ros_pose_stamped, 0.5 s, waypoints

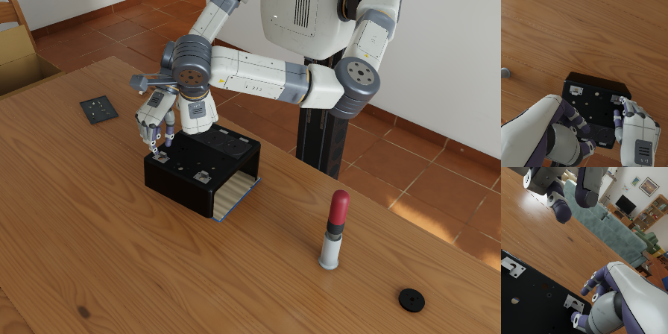R 600 -36 927, 9 7 -99, 99 14 10, 17, tips 15 25 124, 16 69 126, 6 44 74, -10 40 66, -22 39 58. L 579 55 1055, -45 -74 -50, -22 -45 86, 4, tips 15 -33 124, 16 -60 126, 6 -44 74, -10 -40 66, -21 -39 59. Base. Camera 1075 708 1611, -55 -51 -66, -68 74 0
right_pose: {position: {x: 0.5999, y: -0.0355, z: 0.9271}, orientation: {x: 0.652, y: 0.756, z: 0.056, w: 0.010}}
right_gripper: {position: 0.0166}
right_thumb: {thumb_x: 0.0153, thumb_y: 0.0248, thumb_z: 0.1242}
right_index: {index_x: 0.0157, index_y: 0.0691, index_z: 0.1257}
right_middle: {middle_x: 0.0063, middle_y: 0.0435, middle_z: 0.0741}
right_ring: {ring_x: -0.0096, ring_y: 0.0402, ring_z: 0.0657}
right_little: {little_x: -0.0217, little_y: 0.0392, little_z: 0.0584}
left_pose: {position: {x: 0.5786, y: 0.0548, z: 1.0555}, orientation: {x: 0.840, y: -0.211, z: -0.146, w: 0.478}}
left_gripper: {position: 0.0041}
left_thumb: {thumb_x: 0.0152, thumb_y: -0.0329, thumb_z: 0.1243}
left_index: {index_x: 0.0159, index_y: -0.0602, index_z: 0.1258}
left_middle: {middle_x: 0.0061, middle_y: -0.0439, middle_z: 0.0739}
left_ring: {ring_x: -0.0099, ring_y: -0.0401, ring_z: 0.0656}
left_little: {little_x: -0.0214, little_y: -0.0394, little_z: 0.0593}
base: {forward: 0.0000, left: 0.0000, turn_left: 0.000}

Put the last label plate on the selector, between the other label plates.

right_pose: {position: {x: 0.5996, y: -0.0354, z: 0.9376}, orientation: {x: 0.652, y: 0.756, z: 0.055, w: 0.009}}
right_gripper: {position: 0.0331}
right_thumb: {thumb_x: 0.0152, thumb_y: 0.0130, thumb_z: 0.1241}
right_index: {index_x: 0.0151, index_y: 0.0807, index_z: 0.1256}
right_middle: {middle_x: 0.0063, middle_y: 0.0436, middle_z: 0.0739}
right_ring: {ring_x: -0.0097, ring_y: 0.0402, ring_z: 0.0656}
right_little: {little_x: -0.0216, little_y: 0.0394, little_z: 0.0591}
left_pose: {position: {x: 0.5786, y: 0.0548, z: 1.0554}, orientation: {x: 0.840, y: -0.211, z: -0.146, w: 0.478}}
left_gripper: {position: 0.0044}
left_thumb: {thumb_x: 0.0153, thumb_y: -0.0331, thumb_z: 0.1244}
left_index: {index_x: 0.0159, index_y: -0.0599, index_z: 0.1257}
left_middle: {middle_x: 0.0060, middle_y: -0.0439, middle_z: 0.0741}
left_ring: {ring_x: -0.0099, ring_y: -0.0399, ring_z: 0.0657}
left_little: {little_x: -0.0208, little_y: -0.0391, little_z: 0.0588}
